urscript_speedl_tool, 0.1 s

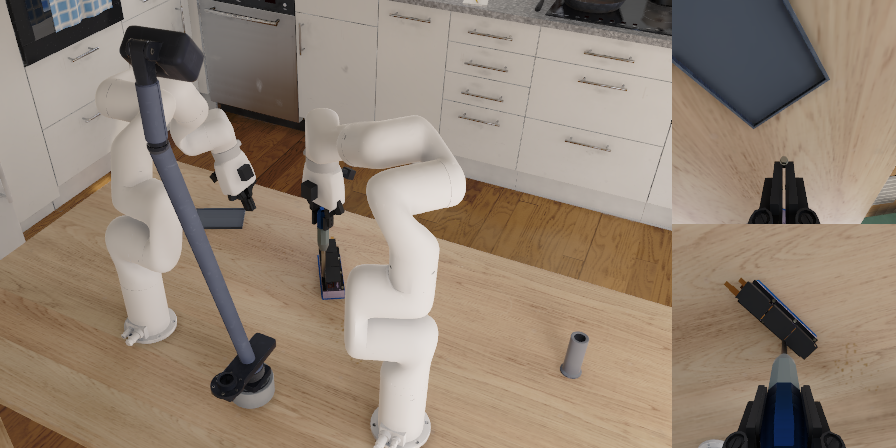R -34 1017 1397, -1 100 1, 74 1 -67, 29. L -252 1161 1665, 31 94 -13, 58 -8 81, 2. Camera 1240, 0 60 80, 100 0 0

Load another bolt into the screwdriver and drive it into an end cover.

speedl(in_tool([0.000, 0.000, 0.000, 0.00, 0.00, 0.00]), a=5) # right
rq_move(255) # right
speedl(in_tool([-0.148, 0.022, -0.010, 0.02, -0.33, 1.44]), a=5) # left
rq_move(255) # left
